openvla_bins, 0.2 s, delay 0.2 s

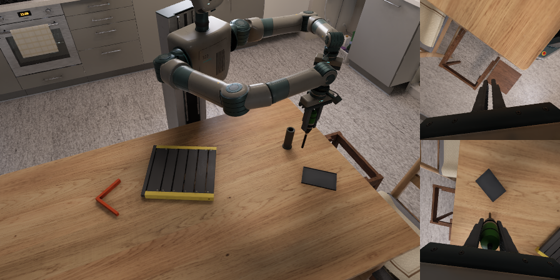R 420 -60 1311, 1 70 71, -91 30 -28, 37. L 595 -293 1647, 2 70 71, -91 -29 31, 10. Base. Camera 1114, -2 -70 -71

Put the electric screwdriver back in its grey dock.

128 128 128 128 128 128 53 128 128 128 128 128 128 20 128 128 128
